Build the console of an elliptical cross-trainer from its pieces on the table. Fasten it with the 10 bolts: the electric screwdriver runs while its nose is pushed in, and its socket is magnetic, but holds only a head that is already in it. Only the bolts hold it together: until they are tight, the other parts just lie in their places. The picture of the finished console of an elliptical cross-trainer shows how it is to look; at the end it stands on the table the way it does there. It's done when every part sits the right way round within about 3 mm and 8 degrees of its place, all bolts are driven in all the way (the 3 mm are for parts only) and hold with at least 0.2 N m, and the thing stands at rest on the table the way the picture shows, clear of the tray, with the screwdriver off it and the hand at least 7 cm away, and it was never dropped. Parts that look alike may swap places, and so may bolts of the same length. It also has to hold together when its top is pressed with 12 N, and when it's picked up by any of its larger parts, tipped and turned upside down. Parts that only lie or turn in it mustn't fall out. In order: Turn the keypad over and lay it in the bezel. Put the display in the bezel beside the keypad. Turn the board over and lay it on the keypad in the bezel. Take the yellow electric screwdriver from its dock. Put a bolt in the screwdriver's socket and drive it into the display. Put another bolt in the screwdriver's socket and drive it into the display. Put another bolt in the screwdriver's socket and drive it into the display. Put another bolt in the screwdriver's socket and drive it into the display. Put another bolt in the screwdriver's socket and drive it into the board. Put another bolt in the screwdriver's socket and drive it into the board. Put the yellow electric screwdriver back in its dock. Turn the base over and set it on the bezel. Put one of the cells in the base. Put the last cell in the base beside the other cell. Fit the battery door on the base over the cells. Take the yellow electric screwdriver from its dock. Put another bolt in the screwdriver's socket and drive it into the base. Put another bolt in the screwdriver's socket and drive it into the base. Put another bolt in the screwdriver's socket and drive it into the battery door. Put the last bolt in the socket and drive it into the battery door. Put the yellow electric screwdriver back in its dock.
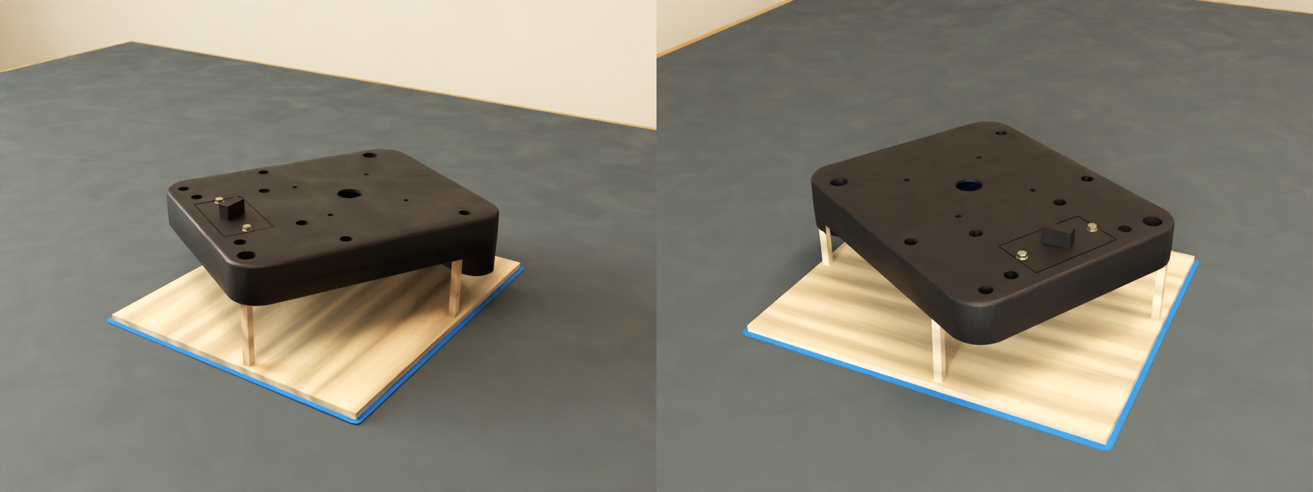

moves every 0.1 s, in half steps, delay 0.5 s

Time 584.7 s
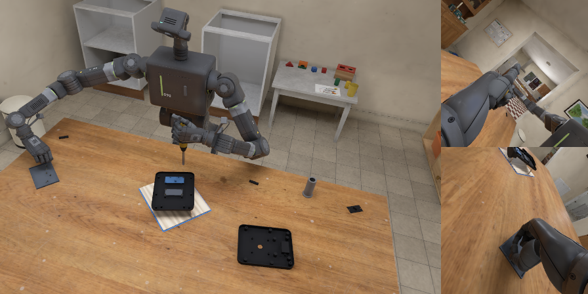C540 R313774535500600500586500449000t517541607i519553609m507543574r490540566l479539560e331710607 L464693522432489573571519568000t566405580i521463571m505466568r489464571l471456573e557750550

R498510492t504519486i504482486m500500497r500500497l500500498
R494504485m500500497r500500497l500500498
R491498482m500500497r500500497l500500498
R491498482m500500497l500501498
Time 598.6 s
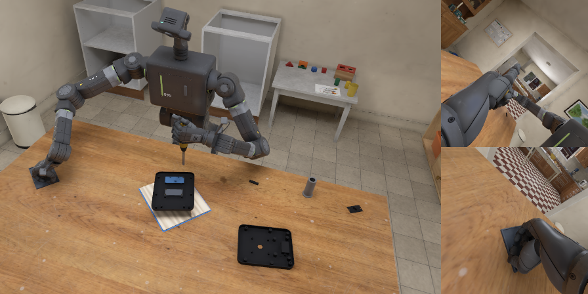C540 R323780508500600500402500519003t518535606i519560608m506543575r490540566l478539559e339713580 L465693522432489573571519568000t566405580i521463571m505466568r489464571l471456573e557750550

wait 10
R503496501t500501500i500499500
Rt500505500i500495500
hold
Ri500495500
Ri501495500
Rt500501500i501495499
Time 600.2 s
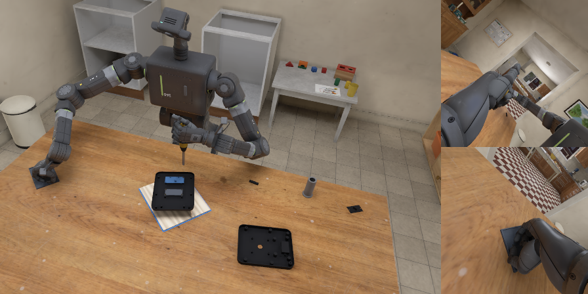C540 R323780508500600500402500519003t517534606i519560608m506543575r490540566l478539559e339713580 L465693521432489573571519568000t566405580i521463571m505466568r489464571l471456573e557750550

Rt500501500
Rt500503500
Rt500501499m500500499
R500496500t501503498i501496498m500500497r500500498l501500498
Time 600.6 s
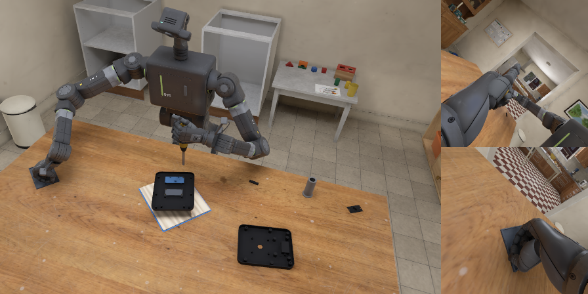C540 R323780508500600500402500519000t518538606i519554608m506543574r490540566l478539559e339713580 L465693521432489573571519568000t566405580i521463571m505466568r489464571l471456573e557750550

R500494500t501505497i501494497r500500497
R500492500t501505497m500500497r500500497l501500497
R501490502t500506497m500500497r500500497
R501490502m500500497r500500497l500500498
